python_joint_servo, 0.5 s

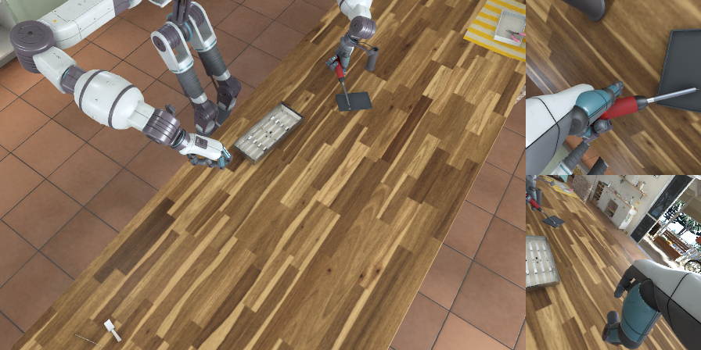R joints 71 96 -65 104 109 -45 -30, 558 -581 284, 0 0 -100, 86 51 0, 17, tips 25 32 133, 26 85 135, 9 55 93. L joints 77 52 -83 95 99 -84 123, 560 183 78, -36 -79 -50, 24 -59 77, 0, tips 85 -117 98, 31 -41 84, 7 -42 71. Torso joints 521. Base. Camera 1125 -1093 1469, -30 42 -86, 82 58 0
right.servo_j([1.231, 1.676, -1.133, 1.822, 1.897, -0.777, -0.531])
right.gripper.move(0.017)
right.move_thumb(0.025, 0.032, 0.133)
right.move_index(0.026, 0.085, 0.135)
right.move_middle(0.009, 0.055, 0.093)
left.servo_j([1.337, 0.904, -1.446, 1.657, 1.736, -1.458, 2.151])
left.gripper.move(0.000)
left.move_thumb(0.085, -0.117, 0.098)
left.move_index(0.031, -0.041, 0.084)
left.move_middle(0.007, -0.042, 0.071)
torso.move(0.521)
base.move(0.000, 0.000, 0.000)

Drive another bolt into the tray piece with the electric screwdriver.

right.servo_j([1.231, 1.676, -1.134, 1.822, 1.899, -0.776, -0.532])
right.move_middle(0.009, 0.054, 0.093)
left.servo_j([1.346, 0.869, -1.442, 1.614, 1.734, -1.472, 2.148])
left.move_thumb(0.083, -0.117, 0.099)
left.move_index(0.032, -0.042, 0.079)
left.move_middle(0.007, -0.047, 0.070)
